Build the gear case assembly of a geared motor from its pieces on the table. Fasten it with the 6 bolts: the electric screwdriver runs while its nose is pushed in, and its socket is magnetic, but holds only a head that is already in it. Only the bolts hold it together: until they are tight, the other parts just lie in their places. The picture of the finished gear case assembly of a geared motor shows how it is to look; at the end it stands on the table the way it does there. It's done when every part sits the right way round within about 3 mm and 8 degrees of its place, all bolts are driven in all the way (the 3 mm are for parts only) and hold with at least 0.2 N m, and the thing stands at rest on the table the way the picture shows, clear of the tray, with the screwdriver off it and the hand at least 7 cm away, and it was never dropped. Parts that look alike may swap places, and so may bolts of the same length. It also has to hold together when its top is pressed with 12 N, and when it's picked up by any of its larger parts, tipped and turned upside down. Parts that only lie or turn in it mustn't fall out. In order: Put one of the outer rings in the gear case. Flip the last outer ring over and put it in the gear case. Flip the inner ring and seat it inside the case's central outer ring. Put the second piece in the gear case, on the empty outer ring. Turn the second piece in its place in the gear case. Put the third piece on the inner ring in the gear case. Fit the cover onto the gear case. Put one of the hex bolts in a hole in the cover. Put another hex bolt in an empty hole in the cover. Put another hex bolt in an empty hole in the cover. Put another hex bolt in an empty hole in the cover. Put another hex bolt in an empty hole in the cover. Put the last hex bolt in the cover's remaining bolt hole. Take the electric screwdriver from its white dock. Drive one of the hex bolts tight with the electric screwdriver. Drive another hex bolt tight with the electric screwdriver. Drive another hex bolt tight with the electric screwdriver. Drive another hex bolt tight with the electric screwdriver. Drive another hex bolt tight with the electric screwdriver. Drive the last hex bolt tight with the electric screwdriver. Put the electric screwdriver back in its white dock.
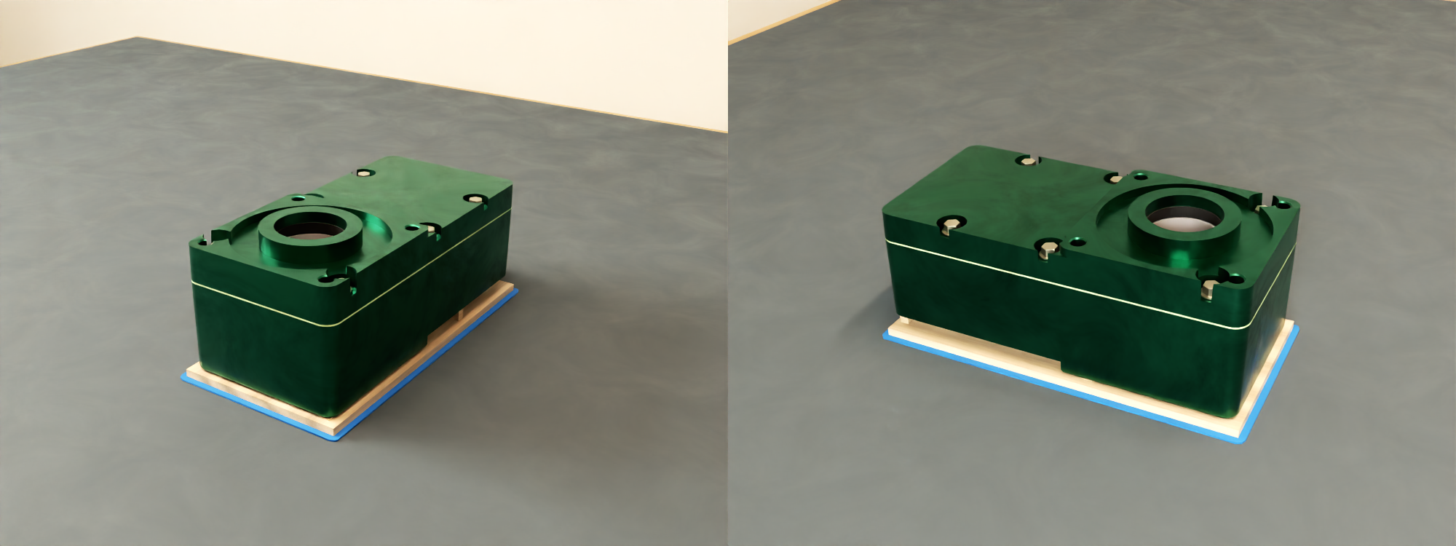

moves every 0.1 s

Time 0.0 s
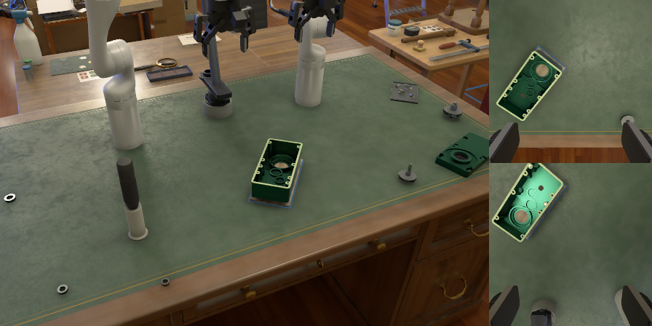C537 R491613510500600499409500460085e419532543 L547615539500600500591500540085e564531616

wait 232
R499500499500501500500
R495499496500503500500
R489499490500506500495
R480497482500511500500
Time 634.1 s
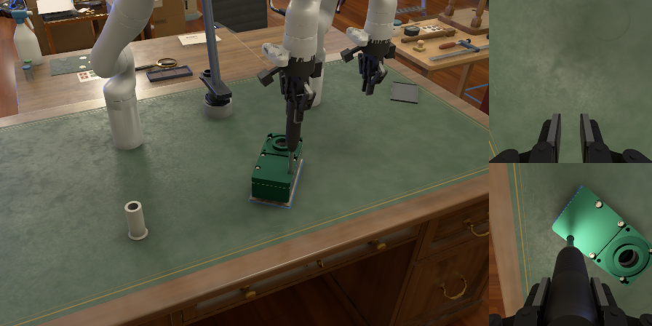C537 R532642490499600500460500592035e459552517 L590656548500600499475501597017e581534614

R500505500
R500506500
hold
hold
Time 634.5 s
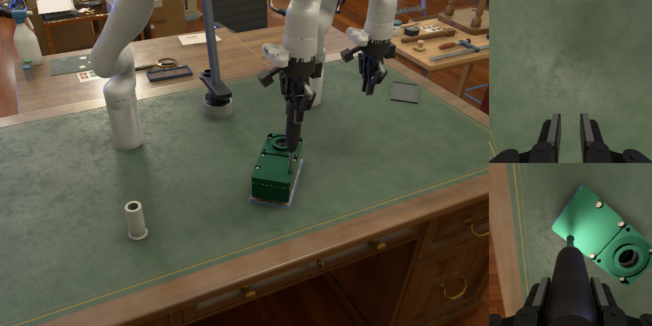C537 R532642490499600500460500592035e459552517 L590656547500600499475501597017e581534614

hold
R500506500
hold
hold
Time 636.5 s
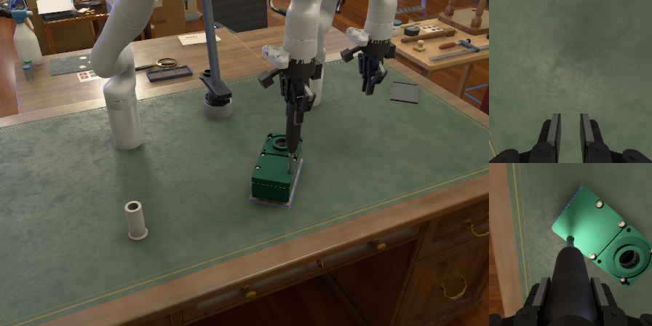C537 R532643490499600500460500592035e459552517 L590656547500600499475501597017e581534614

hold
hold
hold
hold
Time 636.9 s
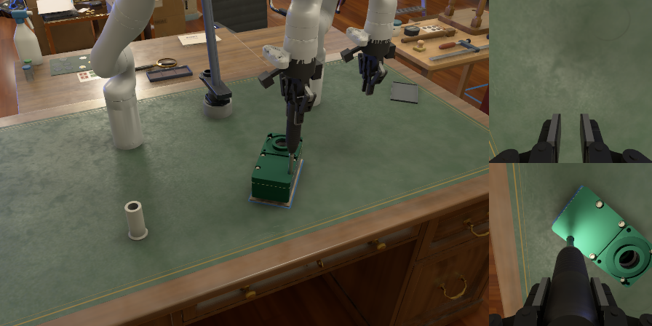C537 R532643490499600500459500591035e459553517 L590656547500600499475501597017e581534614

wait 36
R499504500
R499499500
R499492500
R496481499
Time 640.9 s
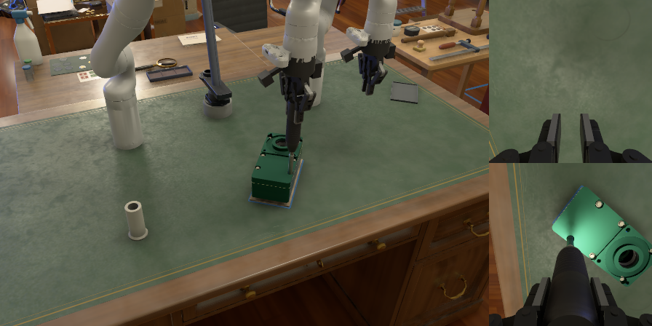C537 R532642490499600500459500591035e459552517 L590656547500600499475501597017e581534614

R490468497
R475471491
R461487485
R452497481
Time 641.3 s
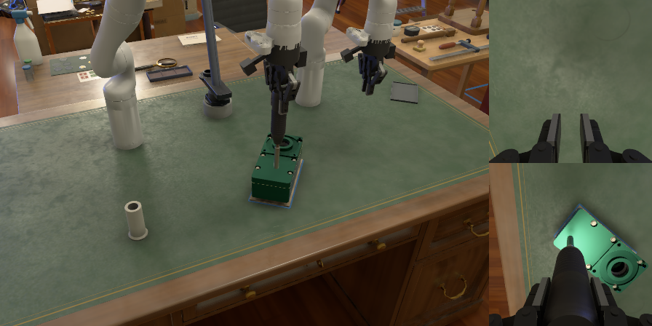C537 R519634485499600499459500591035e451547518 L590656547500600499475501597017e581534614

R451495481
R451495482
R450498482
R449498483
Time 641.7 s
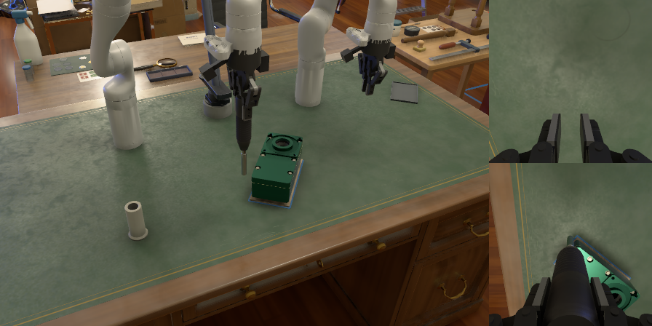C537 R499633478499600499459500591035e436541520 L590656547500600499475501597017e581534614

R450498483
R450498482
R449498481
R450498481
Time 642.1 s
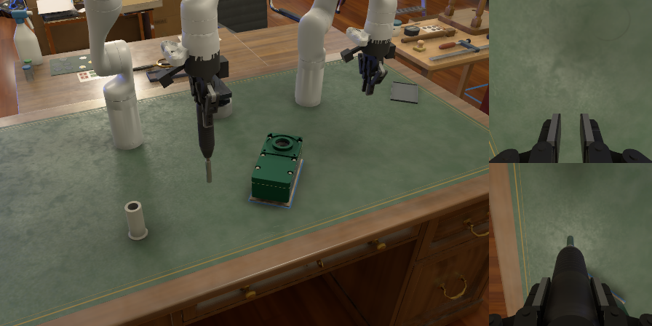C537 R477632470499600499459500591035e424537524 L590656547500600499475501597017e581534614

R451498481
R452499481
R452499481
R452499482
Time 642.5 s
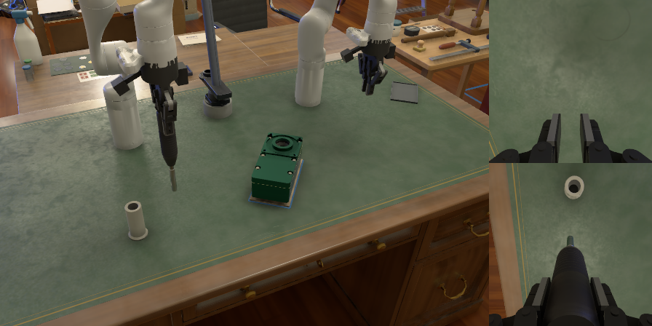C537 R457632462499600499459500591035e417536527 L590656547500600499475501597017e581534614

R452498482
R455499484
R460498487
R470498491
